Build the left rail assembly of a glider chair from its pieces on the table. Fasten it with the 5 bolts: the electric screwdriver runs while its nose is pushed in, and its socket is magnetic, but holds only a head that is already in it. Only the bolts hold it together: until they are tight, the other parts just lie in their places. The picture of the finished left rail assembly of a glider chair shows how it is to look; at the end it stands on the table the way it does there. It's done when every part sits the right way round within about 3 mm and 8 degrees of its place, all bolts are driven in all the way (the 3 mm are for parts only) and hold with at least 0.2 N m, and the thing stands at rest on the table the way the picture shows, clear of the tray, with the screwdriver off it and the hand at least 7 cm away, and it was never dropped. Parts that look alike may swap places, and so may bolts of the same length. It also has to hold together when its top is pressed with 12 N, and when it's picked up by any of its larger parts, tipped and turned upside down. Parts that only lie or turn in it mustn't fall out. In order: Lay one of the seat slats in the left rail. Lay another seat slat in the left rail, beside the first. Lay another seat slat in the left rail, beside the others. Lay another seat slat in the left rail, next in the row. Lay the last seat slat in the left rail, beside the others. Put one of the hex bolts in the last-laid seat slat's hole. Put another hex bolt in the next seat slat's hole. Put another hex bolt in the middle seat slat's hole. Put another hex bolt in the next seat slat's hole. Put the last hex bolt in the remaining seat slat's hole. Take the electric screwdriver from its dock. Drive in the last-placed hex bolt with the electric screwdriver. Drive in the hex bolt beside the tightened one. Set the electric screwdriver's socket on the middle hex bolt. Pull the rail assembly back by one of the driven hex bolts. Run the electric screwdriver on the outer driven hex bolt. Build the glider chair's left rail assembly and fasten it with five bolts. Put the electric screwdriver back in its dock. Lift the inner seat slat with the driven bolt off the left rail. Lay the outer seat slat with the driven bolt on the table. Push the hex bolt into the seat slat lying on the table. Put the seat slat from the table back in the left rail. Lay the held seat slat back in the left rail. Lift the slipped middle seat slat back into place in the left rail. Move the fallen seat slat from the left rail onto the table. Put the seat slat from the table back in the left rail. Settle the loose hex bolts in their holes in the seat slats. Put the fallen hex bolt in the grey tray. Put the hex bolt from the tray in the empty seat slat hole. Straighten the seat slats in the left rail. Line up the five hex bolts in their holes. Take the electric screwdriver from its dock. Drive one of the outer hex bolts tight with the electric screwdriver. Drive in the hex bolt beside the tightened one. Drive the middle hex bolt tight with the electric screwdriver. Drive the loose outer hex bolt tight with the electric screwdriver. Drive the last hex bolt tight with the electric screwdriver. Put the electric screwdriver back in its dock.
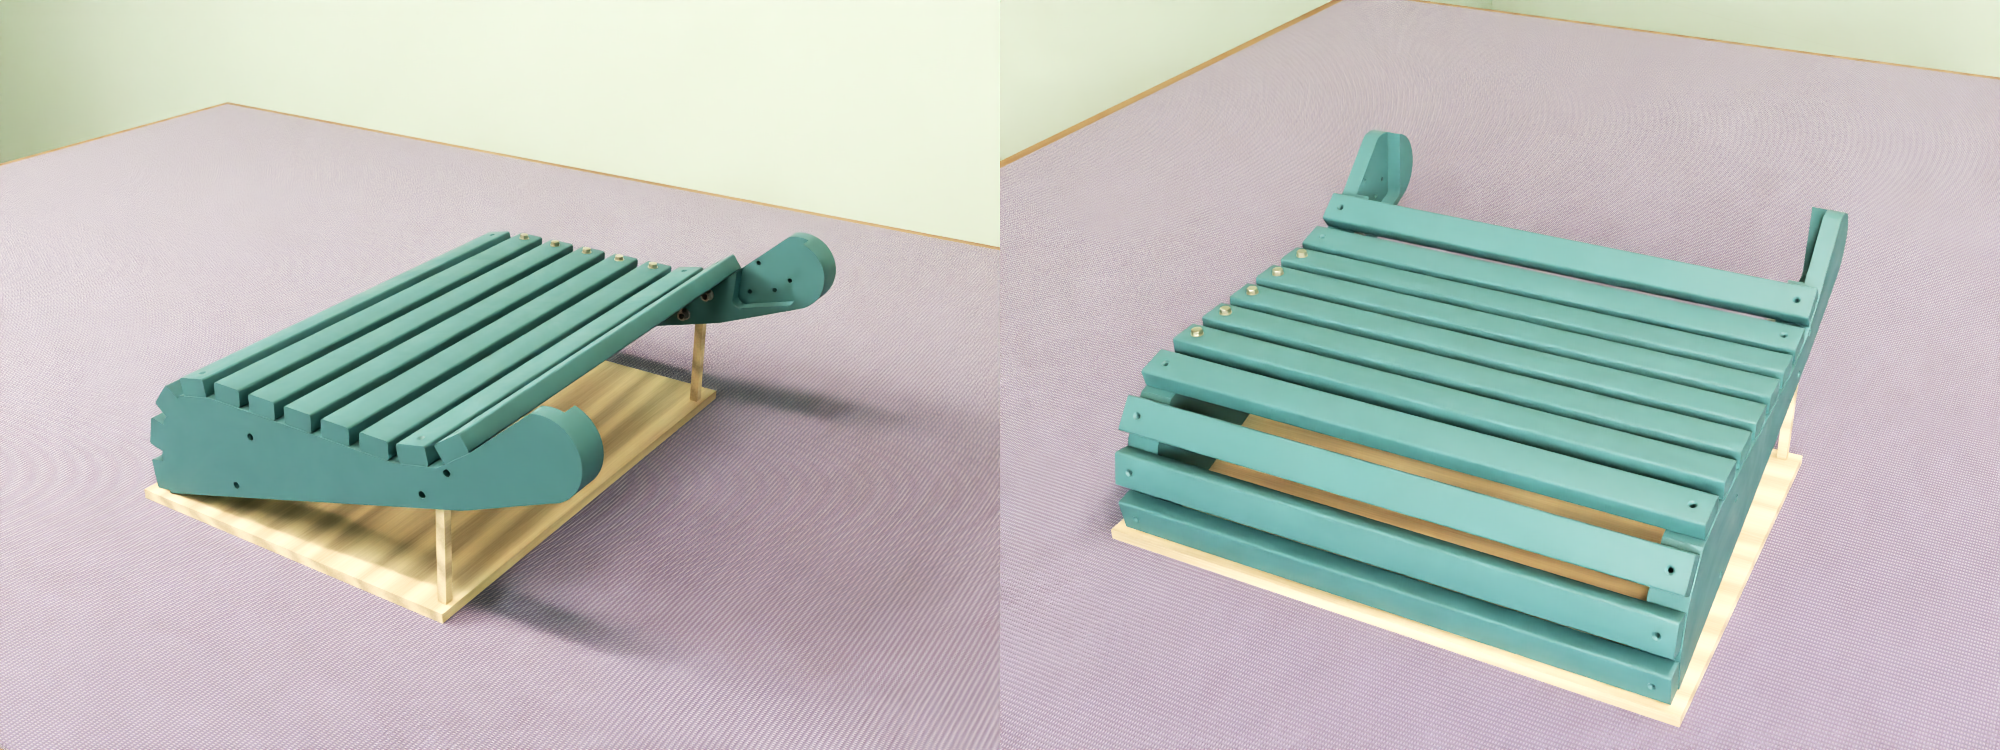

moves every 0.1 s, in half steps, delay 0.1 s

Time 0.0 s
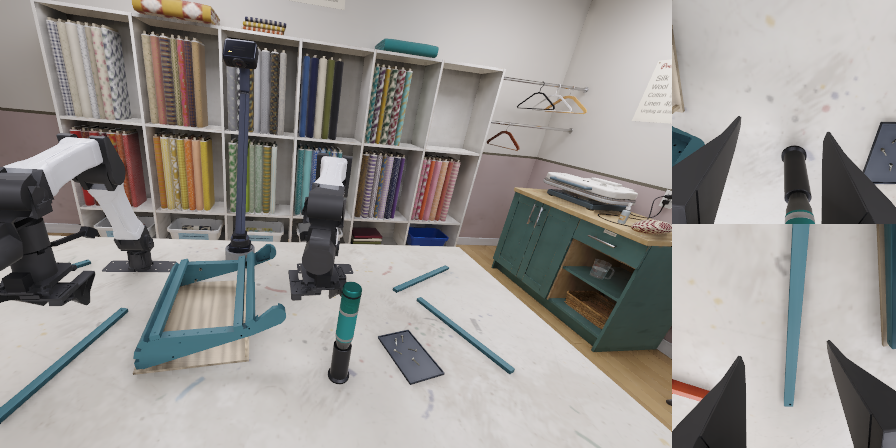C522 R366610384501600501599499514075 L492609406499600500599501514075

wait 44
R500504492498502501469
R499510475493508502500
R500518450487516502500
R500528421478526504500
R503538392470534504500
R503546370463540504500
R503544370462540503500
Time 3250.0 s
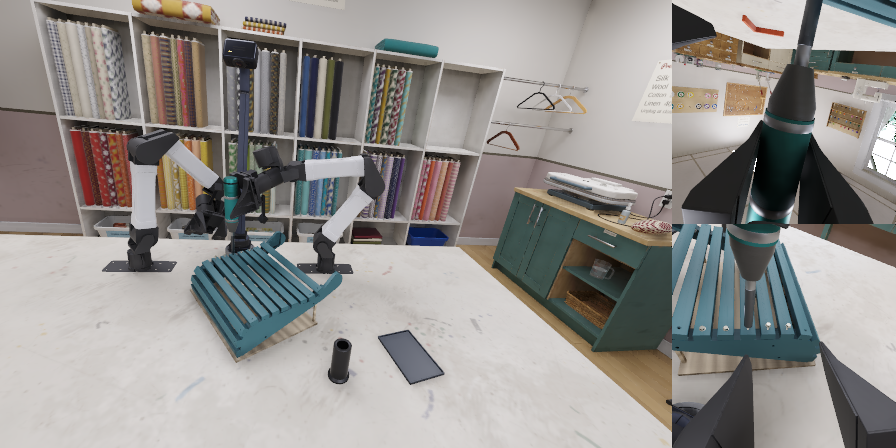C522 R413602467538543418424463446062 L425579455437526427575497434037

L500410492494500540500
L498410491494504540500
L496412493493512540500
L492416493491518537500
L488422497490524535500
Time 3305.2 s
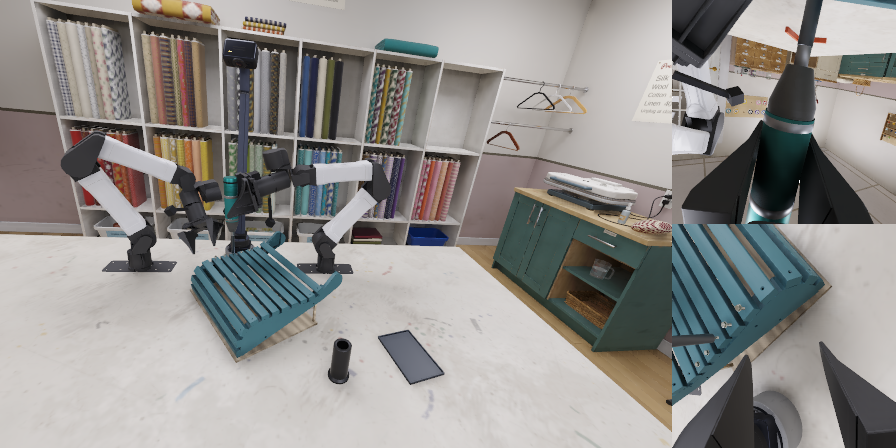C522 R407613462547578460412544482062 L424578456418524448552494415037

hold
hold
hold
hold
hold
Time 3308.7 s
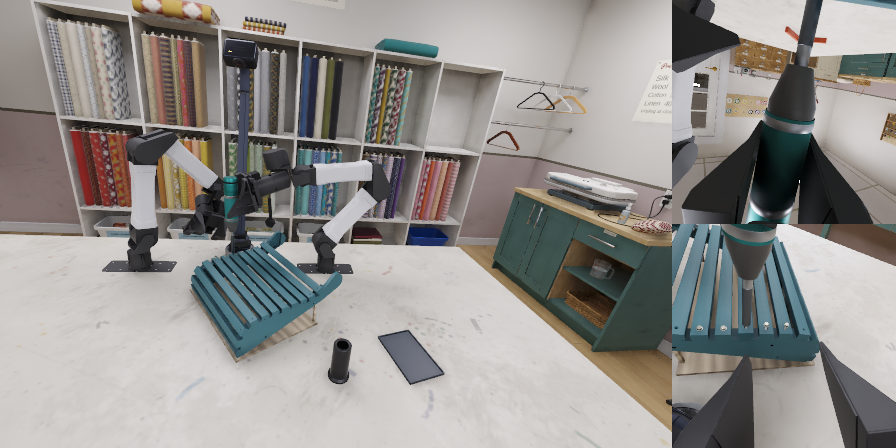C522 R412602467538543418424464446062 L424578456418524448552494415037

hold
hold
hold
hold
hold
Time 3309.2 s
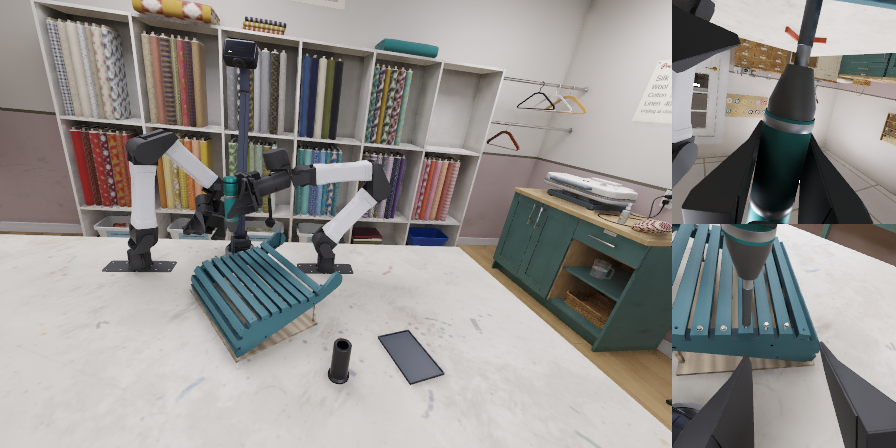C522 R413602467538543418424464446062 L424578456418524448552494415037

hold
hold
hold
hold
hold
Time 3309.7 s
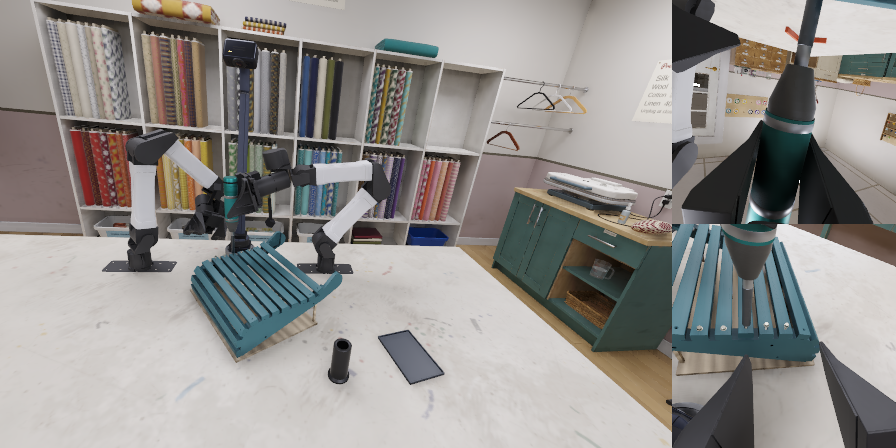C522 R413602467538543418424464446062 L424578456418524448552494415037

hold
hold
hold
hold
hold
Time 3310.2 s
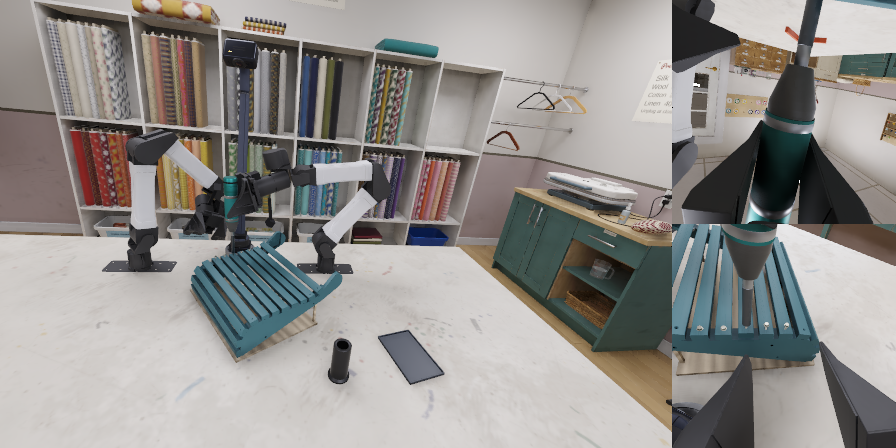C522 R413602467538543418424464446062 L424578456418524448552494415037

hold
hold
hold
hold
hold
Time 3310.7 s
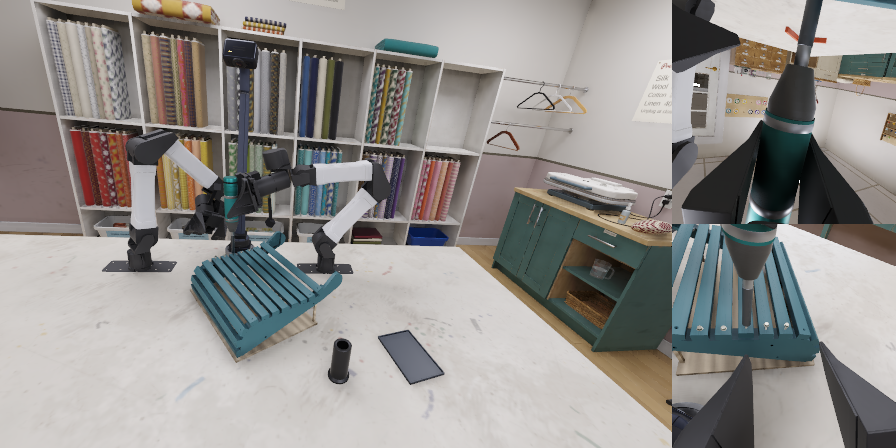C522 R413602467538543418424464446062 L424578456418524448552494415037

hold
hold
hold
hold
hold
